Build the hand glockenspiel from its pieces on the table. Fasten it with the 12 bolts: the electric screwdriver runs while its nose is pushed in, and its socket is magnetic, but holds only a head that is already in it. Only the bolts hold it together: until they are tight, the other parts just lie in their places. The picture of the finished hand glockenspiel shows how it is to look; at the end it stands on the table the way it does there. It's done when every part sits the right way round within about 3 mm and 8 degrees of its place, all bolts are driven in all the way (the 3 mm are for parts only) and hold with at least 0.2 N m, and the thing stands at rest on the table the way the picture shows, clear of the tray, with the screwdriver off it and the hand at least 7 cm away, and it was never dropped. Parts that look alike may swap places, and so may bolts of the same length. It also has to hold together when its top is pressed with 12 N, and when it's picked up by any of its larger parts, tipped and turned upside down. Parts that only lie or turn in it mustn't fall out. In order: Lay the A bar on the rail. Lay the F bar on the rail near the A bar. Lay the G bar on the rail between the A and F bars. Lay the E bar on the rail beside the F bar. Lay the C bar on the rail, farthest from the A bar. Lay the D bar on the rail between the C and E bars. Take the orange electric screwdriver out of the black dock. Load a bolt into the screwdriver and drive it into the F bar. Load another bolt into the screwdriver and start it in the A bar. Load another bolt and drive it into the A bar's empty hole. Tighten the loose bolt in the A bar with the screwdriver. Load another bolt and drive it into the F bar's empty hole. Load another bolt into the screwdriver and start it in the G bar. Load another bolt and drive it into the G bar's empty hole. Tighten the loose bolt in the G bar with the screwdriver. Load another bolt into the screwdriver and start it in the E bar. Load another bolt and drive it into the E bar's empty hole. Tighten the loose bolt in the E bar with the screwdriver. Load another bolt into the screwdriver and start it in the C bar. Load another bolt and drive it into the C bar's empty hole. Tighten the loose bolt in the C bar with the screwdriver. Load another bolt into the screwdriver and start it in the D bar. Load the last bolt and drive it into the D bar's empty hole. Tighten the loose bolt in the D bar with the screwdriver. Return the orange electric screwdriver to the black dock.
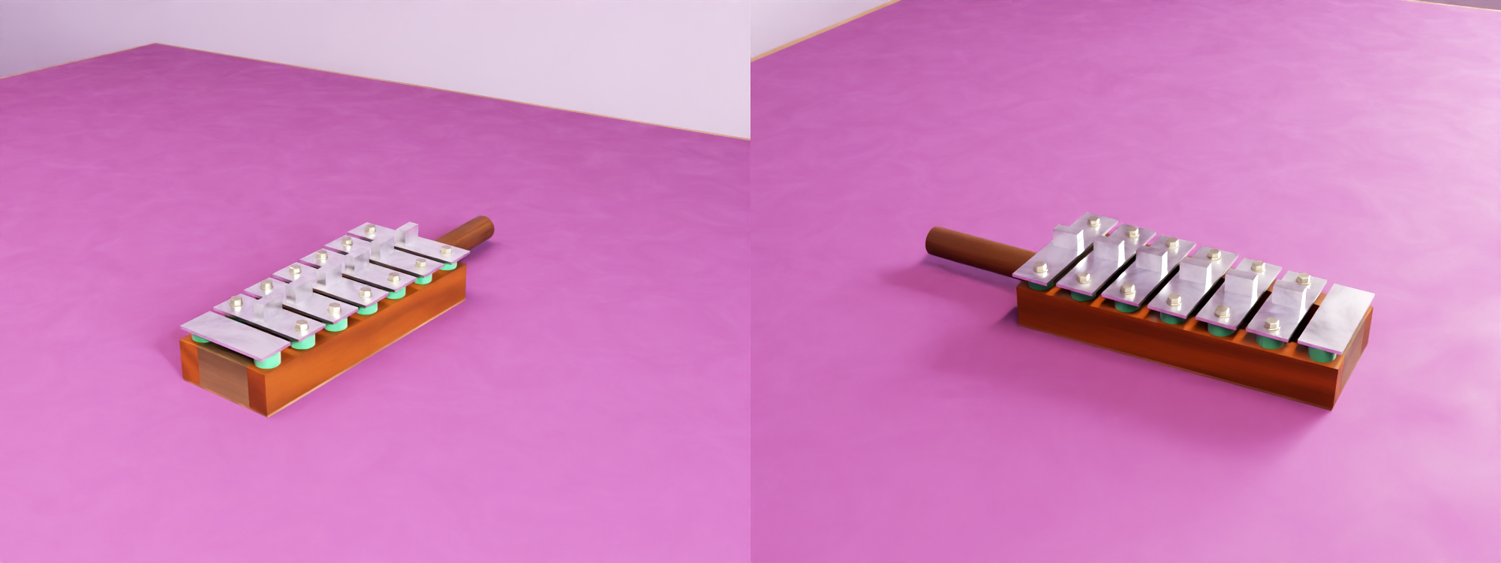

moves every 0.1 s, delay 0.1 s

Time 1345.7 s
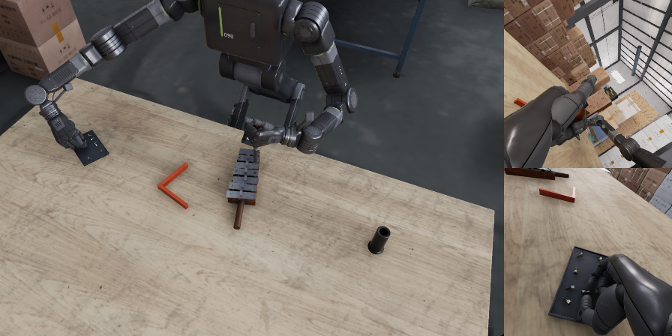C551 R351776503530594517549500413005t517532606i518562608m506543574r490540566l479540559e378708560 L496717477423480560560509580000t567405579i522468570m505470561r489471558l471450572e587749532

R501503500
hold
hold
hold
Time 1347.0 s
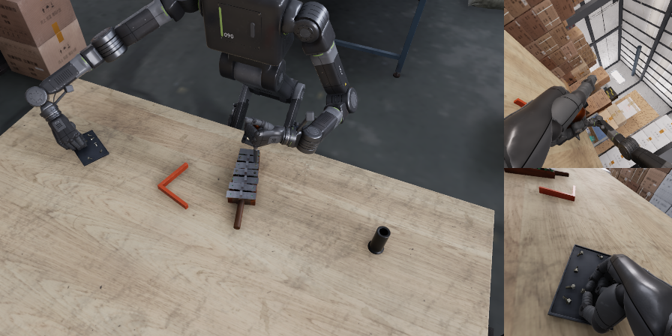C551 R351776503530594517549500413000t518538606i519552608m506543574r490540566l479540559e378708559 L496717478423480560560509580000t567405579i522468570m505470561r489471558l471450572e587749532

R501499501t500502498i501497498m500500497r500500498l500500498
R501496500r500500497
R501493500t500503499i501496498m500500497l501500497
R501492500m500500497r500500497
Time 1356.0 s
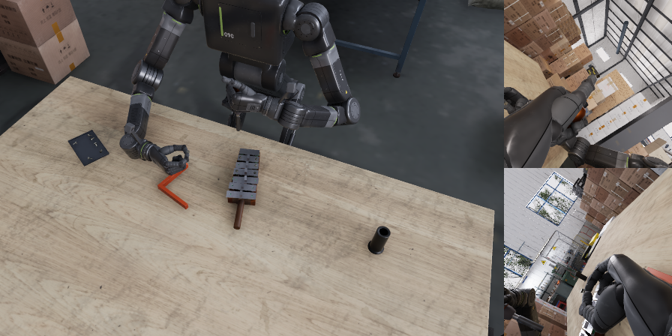C551 R459741459597480515515501401000t518538606i520551608m507544564r490542557l478541552e409739552 L485692492441479578579509561000t567405579i522468570m505470561r489471558l471450572e585744514

R514499497501501496500
R506499499501501498500
hold
hold
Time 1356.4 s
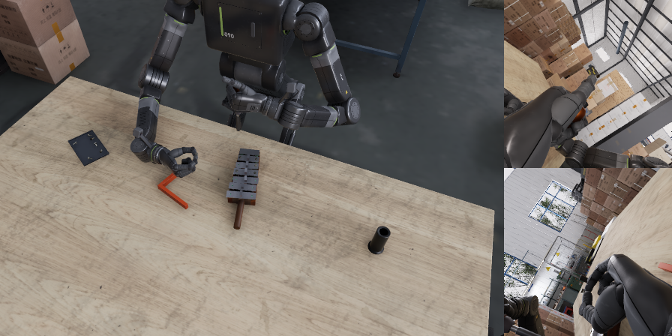C551 R463741458596476513514502401000t518538606i520551608m507544564r490542557l478541552e412740552 L485692492441479578579509561000t567405579i522468570m505470561r489471558l471450572e585744514

hold
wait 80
L499498501
L495497499500501500500
L490495496500502500500
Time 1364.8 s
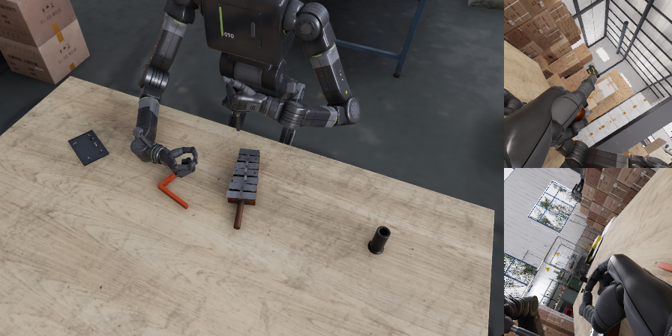C551 R463741458596476513514502401000t518538606i520551608m507544564r490542557l478541552e412740552 L484692492442479578579509561000t567405579i522468570m505470561r489471558l471450572e584744513

L483493488500505499500
L476492481500507499500
L467494474501509499500
L460497471501510499500
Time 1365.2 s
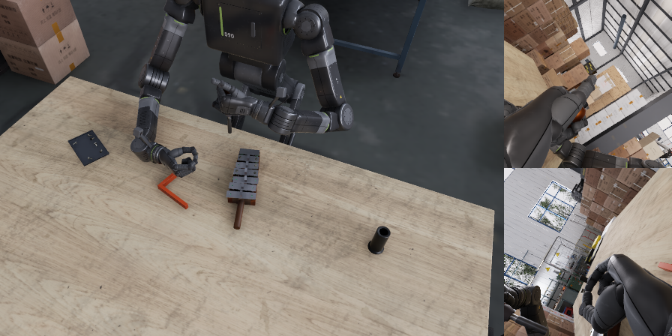C551 R463741458596476513514502401000t518538606i520551608m507544564r490542557l478541552e412740552 L475690485449478583584508553000t567405579i522468570m505470561r489471558l471450572e573743501

L458499469501510499500
L460500469501510499500
L466501473501509499500
L474503480500507499500
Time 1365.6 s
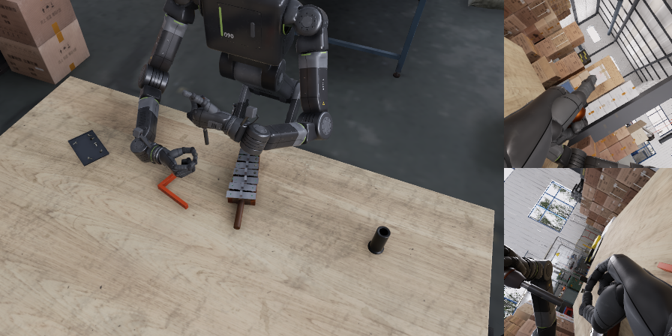C551 R463741458596476513514502401000t518538606i520551608m507544564r490542557l478541552e412740552 L460690473462476589591506540000t567405579i522468570m505470561r489471558l471450572e552737488

L484505489500504500500
L492506495
L498506499
L501504501499500499500
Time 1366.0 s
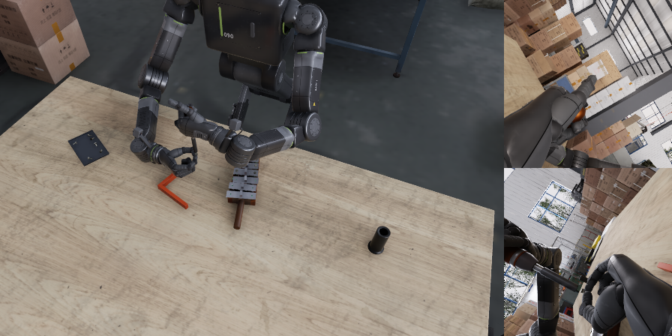C551 R463741458596476513514502401000t518538606i520551608m507544564r490542557l478541552e412740552 L455693469466476591593506537000t567405579i522468570m505470561r489471558l471450572e546735487

L501502501
hold
hold
hold
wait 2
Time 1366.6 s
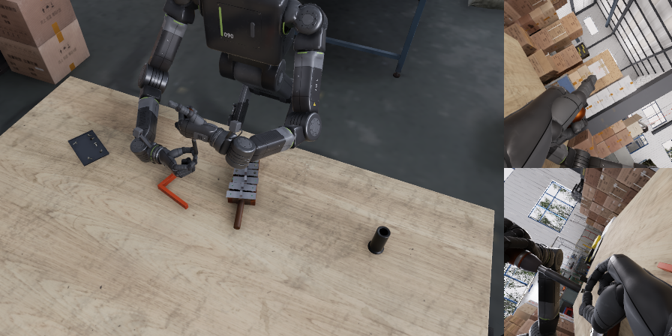C551 R463741458596476513514502401000t518538606i520551608m507544564r490542557l478541552e412740552 L455694469466476591593506537000t567405579i522468570m505470561r489471558l471450572e546735486

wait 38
R500498501499499498500
R501498501498498495500
R502498501498498495500
R502498500499499497500
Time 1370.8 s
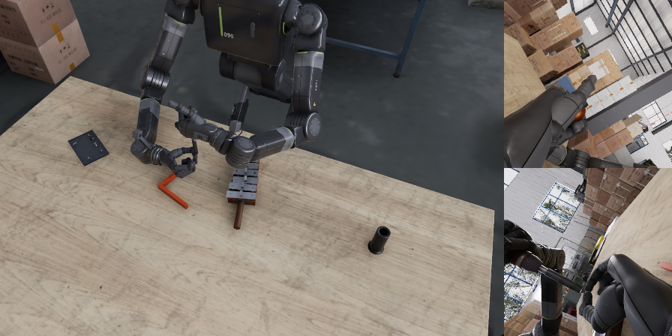C551 R463741458595472515516500401000t518538606i520551608m507544564r490542557l478541552e414741551 L455694469466476591593506537000t567405579i522468570m505470561r489471558l471450572e546735487

Re505503499
R500498501
R500498502500502500500
R500497501500506500500
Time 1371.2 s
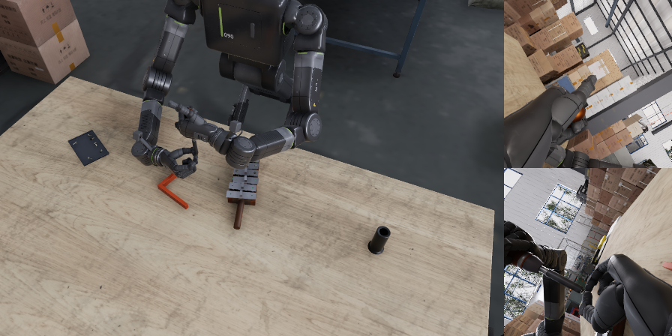C551 R463740458595471515515500401000t518538606i520551608m507544564r490542557l478541552e416742551 L455694469466476591593506537000t567405579i522468570m505470561r489471558l471450572e546736486

R500497502500509500500
R500498503500510501500
R499498502500505501500
R500499501500495500500
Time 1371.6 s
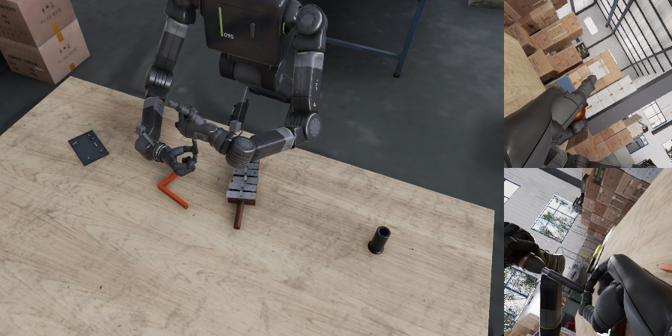C551 R463740458596472504505500400000t519538606i520551608m507544564r490542557l478541552e415745557 L455694469466476591593505537000t567405579i522468570m505470561r489471558l471450572e546736486

R501499499500488499500
R501499498500484499500t500504498
R501499499500485499500
R501498499500488500500
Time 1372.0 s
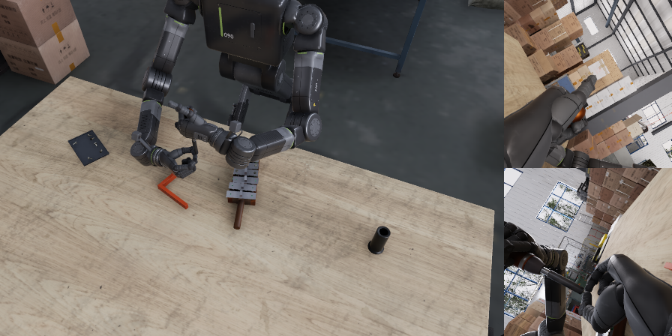C551 R463740457593470522523500403000t518538606i520551607m507544564r490542557l478541552e416739547 L455694469466476591593506537000t567405579i522468570m505470561r489471558l471450572e546736486

R501499500499496500500
R501499502499505500500
R501499503500512501500
R500498503501513501500 Lr500498497
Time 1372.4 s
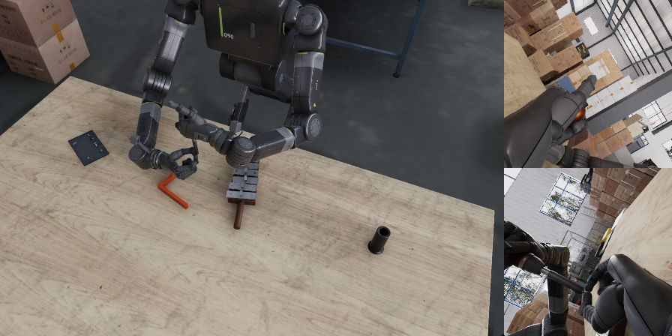C551 R463740457594471519520500402000t518538606i520551608m507544564r490542557l478541552e416741548 L455694469466476591593506537000t567405579i522468570m505470561r489471558l471450572e546736486

R500498503500509500500
R500498501500501500500
R500499500500497500500
R501500500
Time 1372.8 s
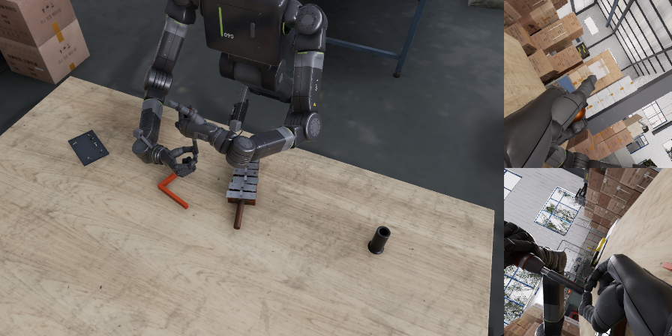C551 R463740458595471515515500401000t518538606i520551607m507544564r490542557l478541552e416742551 L455694469466476591593505537000t567405579i522468570m505470561r489471558l471450572e546736486

R501501501t501504498
R501502501
R500503502 L500498502499500501500
R500504502500501500500e499499500
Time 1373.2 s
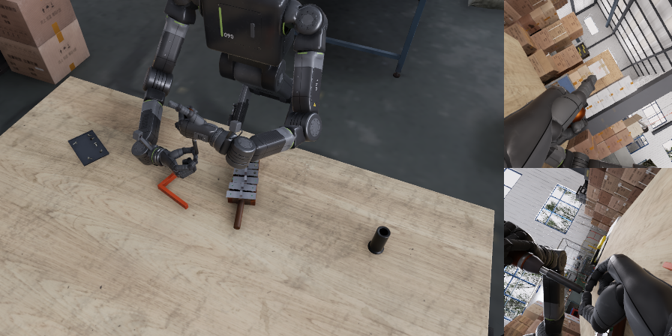C551 R463741458595471515516500401000t519538606i520551607m507544564r490542557l478541552e416742551 L455694469466476591593506537000t567405579i522468570m505470561r489471558l471450572e546736486

R500504502
R501504501500501500500
R501502501
Rt499503499i500497499
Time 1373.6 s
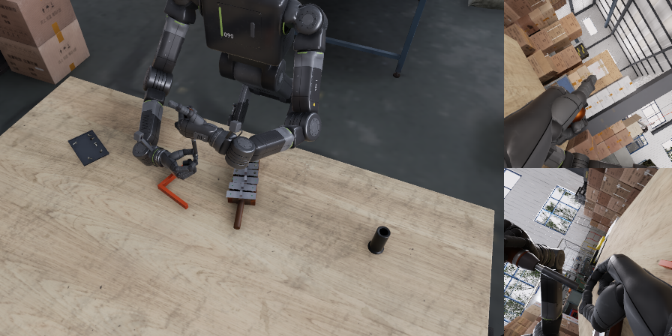C551 R463743458595471514514500401000t519539606i520550607m507544564r490542557l478541552e416742551 L455694469466476591593506537000t567405579i522468570m505470561r489471558l471450572e546736487

hold
hold
hold
Rt500504498
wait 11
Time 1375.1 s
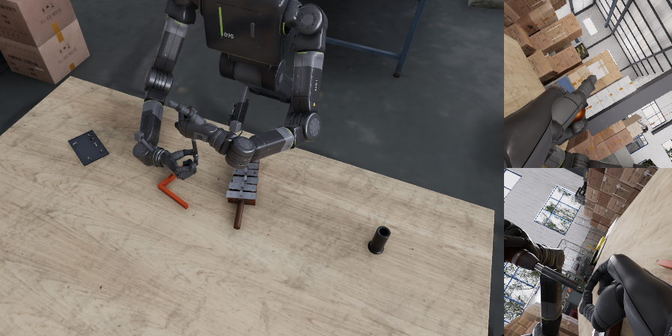C551 R463743458595471514514500401000t518540606i519550607m507544564r490542557l478541552e416742551 L455694469466476591593506537000t567405579i522468570m505470561r489471558l471450572e546736487

hold
hold
hold
hold
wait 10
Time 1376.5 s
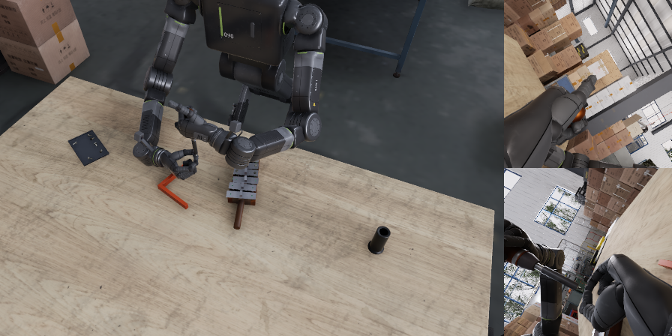C551 R463743458595471514514500401000t518540606i519550607m507544564r490542557l478541552e416742551 L455694469466476591593506537000t567405579i522468570m505470561r489471558l471450572e546736487

hold
hold
hold
hold
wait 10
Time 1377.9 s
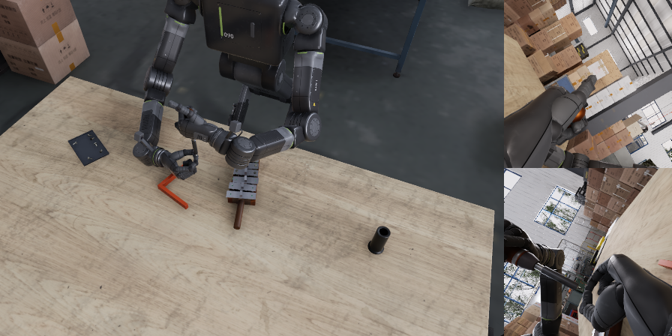C551 R463743458595471514514500401000t518540606i519550607m507544564r490542557l478541552e416742551 L455694469466476591593506537000t567405579i522468570m505470561r489471558l471450572e546736487

hold
hold
hold
hold
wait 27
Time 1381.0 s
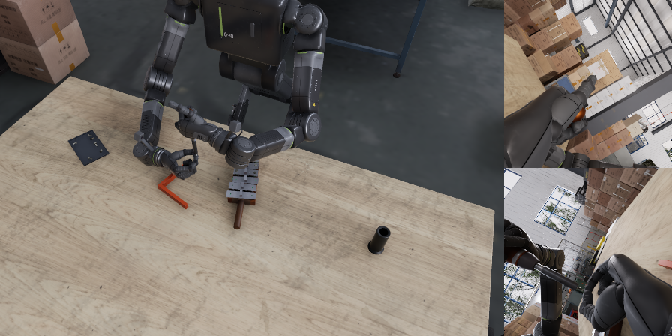C551 R463743458595471514514500401000t518540606i519550607m507544564r490542557l478541552e416742551 L455694469466476591593506537000t567405579i522468570m505470561r489471558l471450572e546736487

hold
hold
hold
hold
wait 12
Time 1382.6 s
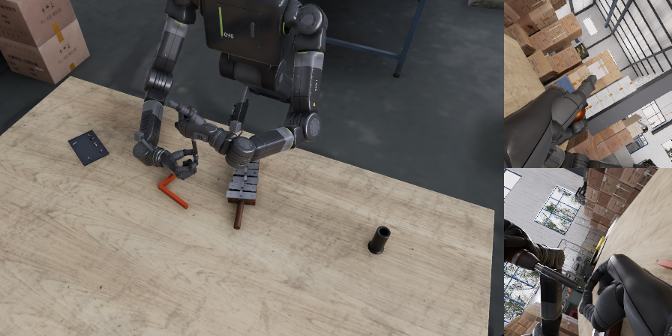C551 R463743458595471514514500401000t518540606i519550607m507544564r490542557l478541552e416742551 L455694469466476591593506537000t567405579i522468570m505470561r489471558l471450572e546736487

hold
hold
hold
hold
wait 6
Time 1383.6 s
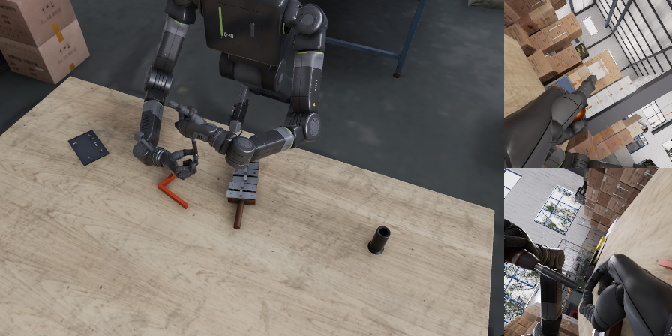C551 R463743458595471514514500401000t518540606i519550607m507544564r490542557l478541552e416742551 L455694469466476591593506537000t567405579i522468570m505470561r489471558l471450572e546736487

hold
hold
hold
hold
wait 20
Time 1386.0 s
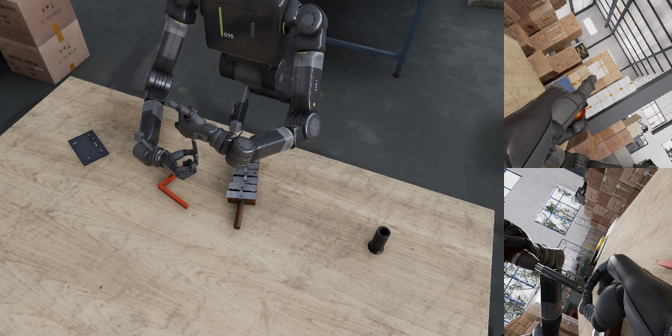C551 R463743458595471514514500401000t518540606i519550607m507544564r490542557l478541552e416742551 L455694469466476591593506537000t567405579i522468570m505470561r489471558l471450572e546736487

hold
hold
hold
hold
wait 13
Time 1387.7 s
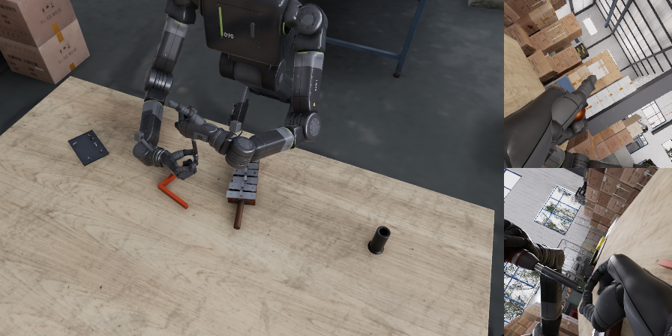C551 R463743458595471514514500401000t518540606i519550607m507544564r490542557l478541552e416742551 L455694469466476591593506537000t567405579i522468570m505470561r489471558l471450572e546736487

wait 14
R500500501
R498501500 L503497502
R495502500 L506496503500499500500
R492504501498500501500 L515498506499496500500
R491506502497500503500 L524502509499493500500
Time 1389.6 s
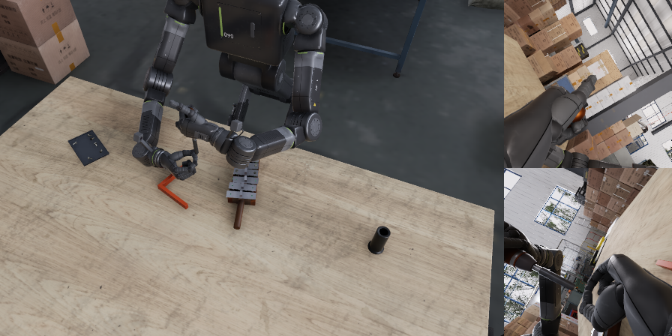C551 R462744458595471514515500401000t518540606i519550607m507544564r490542557l478541552e416742550 L457693470465476590592506538000t567405579i522468570m505470561r489471558l471450572e549737488

R493505504494500506500 L534511513498489500500
R496503506491499509500 L540519517498486500500e551519534
R502501508489498511500 L541527519498485500500
R506500509487497513500 L539532519497485500500
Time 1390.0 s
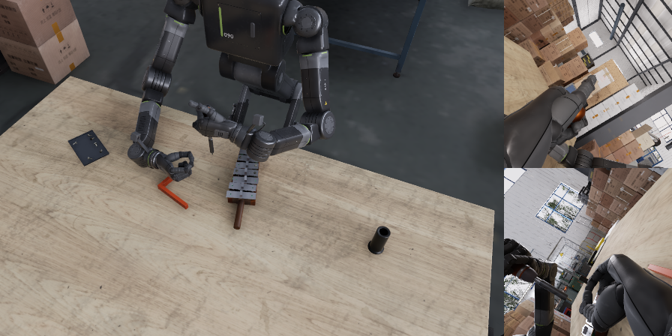C551 R459747459597482517516492402000t518540606i519550607m507544564r490542557l478541552e415741550 L470700475450478584585507552000t567405579i522468570m505470561r489471558l471450572e568744501

R507499511486498514500 L532534517498487501500
R507498512485498514500 L524533514498490501500
R508499512485498514500 L515528509499494500500
R508499511486497514500 L507521504499497500500
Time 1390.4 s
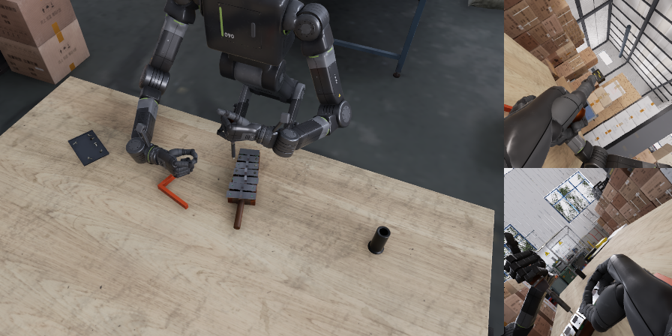C551 R463747464598505521522476405000t518540606i519550607m507544564r490542557l478541552e412740552 L482714480436480574574509566000t567405579i522468570m505470561r489471558l471450572e579749519

R507499511486497514500e489497506 L502513501
R507498511485498514500 L500508500
R507498512485498514500 L500503501
R509499513486498514500
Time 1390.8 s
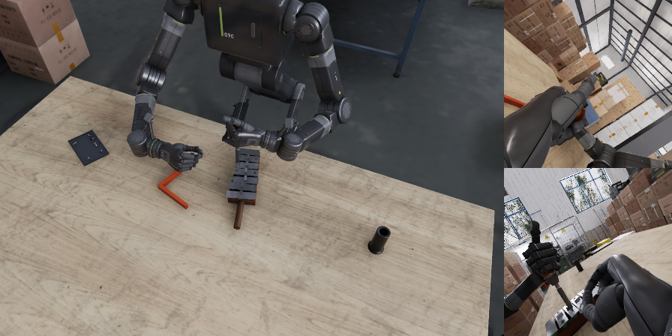C551 R466748468594528521531463412000t518540606i519550607m507544564r490542557l478541552e408740555 L483719480435479573573510568000t567405579i522468570m505470561r489471558l471450572e579750521

R509499513486497514500
R509499512486497514500
R509498512486498514500
R509498512485498514500
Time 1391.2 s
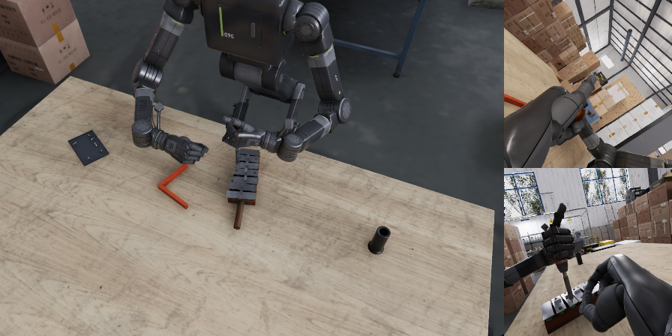C551 R469749473585550517543454422000t518540606i519550607m507544564r490542557l478541552e405739559 L483719481435480573573510567000t567405579i522468570m505470561r489471558l471450572e579750521

R509498513485497514500e489495508
R509500513485497514500
R509500513486498513500
R510500513486498513500
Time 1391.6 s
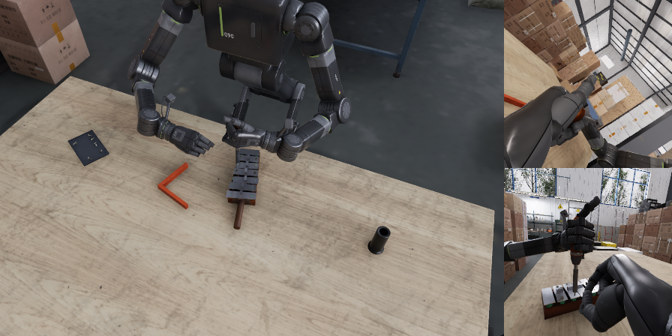C551 R473750478571571505556448436000t518540606i519550607m507544564r490542557l478541552e401738562 L483719481435480573573510567000t567405579i522468570m505470561r489471558l471450572e579750521

R509500513486498514500
R510500513485497514500
R510500511486497514500
R512500509486498514500
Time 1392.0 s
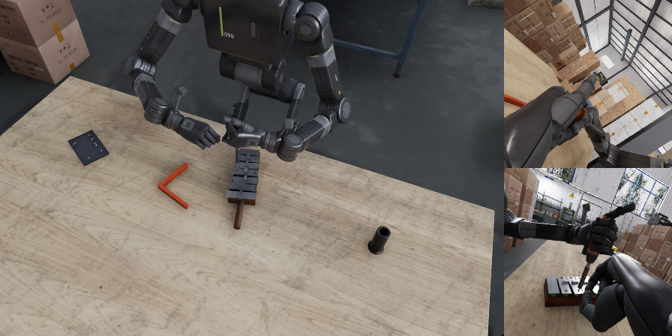C551 R476751482557582493567448447000t518540606i519550607m507544564r490542557l478541552e398736565 L483719481435480573573510567000t567405579i522468570m505470561r489471558l471450572e579750521

R513501506486498514500
R515502504485498514500
R516502502485497514500
R515501502486497514500
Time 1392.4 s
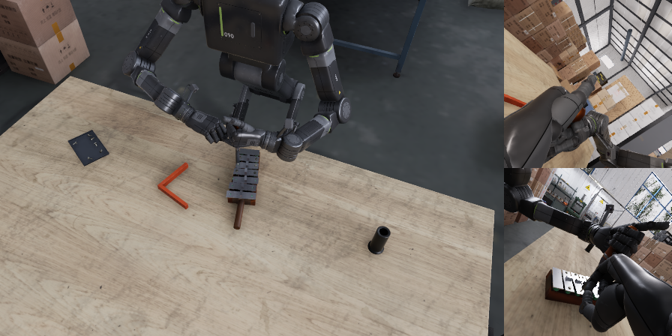C551 R481752483540589477579454459000t518540606i519550607m507544564r490542557l478541552e398736563 L483719481435480573573510567000t567405579i522468570m505470561r489471558l471450572e579750521

R515501502486498514500
R515502502486498514500
R515503502485498514500
R515503502485498514500
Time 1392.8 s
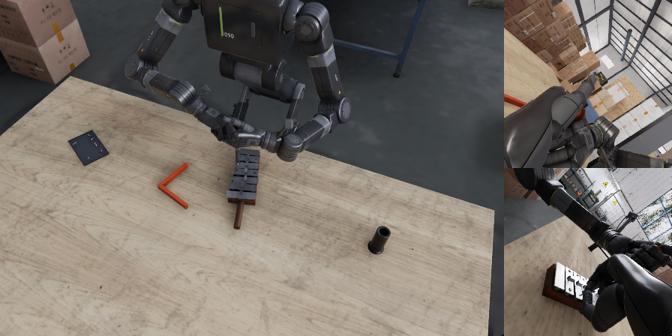C551 R487753483524589461588463470000t518540606i519550607m507544564r490542557l478541552e401738561 L483719481435480573573510567000t567405579i522468570m505470561r489471558l471450572e579750521

R515504503485498514500
R515504503486498514500
R515504503486497514500
R515503503486497514500
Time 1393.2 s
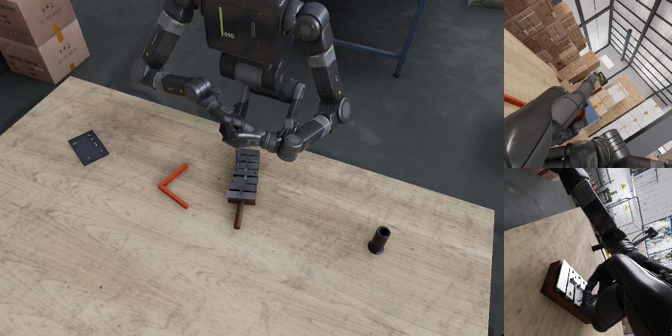C551 R492755483508582444595477479000t518540606i519550607m507544564r490542557l478541552e408742560 L483719481435480573573510567000t567405579i522468570m505470561r489471558l471450572e579750521

R514503502485498514500
R514504501485498514500
R513506496487498512500
R512508490489498511500
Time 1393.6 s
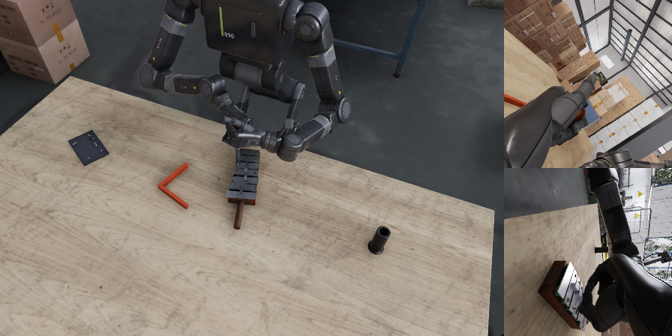C551 R498756483495569428599492486000t518540606i519550607m507544564r490542557l478541552e414745560 L483719481435480573573510567000t567405579i522468570m505470561r489471558l471450572e579750521

R509510485493499507500
R506510483496499504500
R503508486
R501505492
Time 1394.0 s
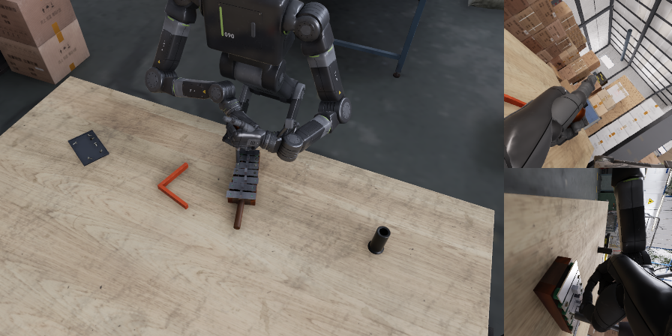C551 R501760476490562422599500488000t518540606i519550607m507544564r490542557l478541552e418746556 L484719481435480573573510567000t567405579i522468570m505470561r489471558l471450572e579750521

R499502497499500500500
hold
R499500501500500500500
hold
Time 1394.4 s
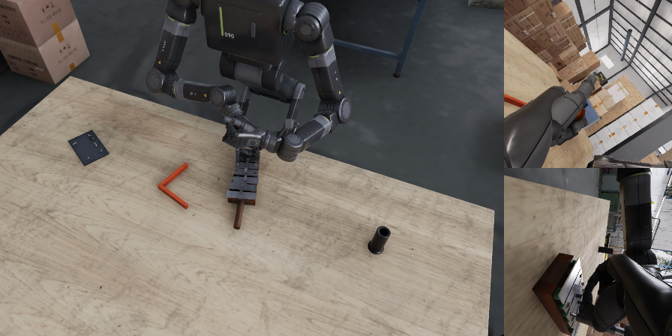C551 R501761475490562422599500488000t518540606i519550607m507544564r490542557l478541552e419746556 L483719481435480573573510567000t567405579i522468570m505470561r489471558l471450572e579750521

hold
R499499500
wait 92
L500499500
L501499499
hold
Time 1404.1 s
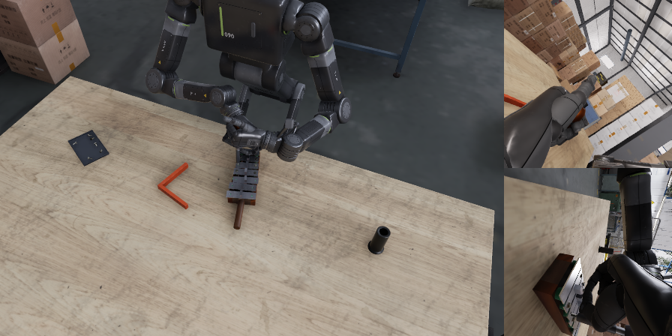C551 R501761475490562422599500488000t518540606i519550607m507544564r490542557l478541552e419745556 L484719481435480573573510567000t567405579i522468570m505470561r489471558l471450572e579750521

hold
L499500501
hold
L498501501
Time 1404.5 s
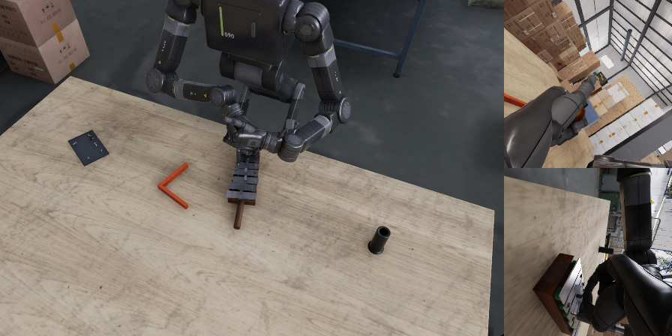C551 R501761475490562422599500488000t518540606i519550607m507544564r490542557l478541552e419745556 L484720480435480573573510567000t567405579i522468570m505470561r489471558l471450572e579750522

hold
L499500500
L501499501
hold
